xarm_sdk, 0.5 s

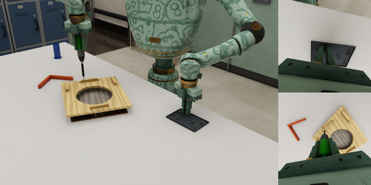R 387 -274 979, -1 0 -100, -15 99 0, 30. L 412 246 781, 0 0 -100, 47 88 0, 9. Base. Camera 1433 482 1402, -81 -36 -46, -40 91 0
right.set_servo_cartesian([387.3, -273.8, 979.5, 179.8, -0.8, -171.6])
right.set_gripper_position(233)
left.set_servo_cartesian([412.0, 245.6, 781.4, 179.9, -0.1, 152.0])
left.set_gripper_position(73)
base.move(0.0, 0.0, 0.0)

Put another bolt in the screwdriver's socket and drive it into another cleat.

right.set_servo_cartesian([386.9, -273.5, 975.6, 179.8, -0.7, -171.6])
right.set_gripper_position(120)
left.set_servo_cartesian([411.6, 245.4, 775.2, 179.9, -0.1, 152.0])
left.set_gripper_position(75)
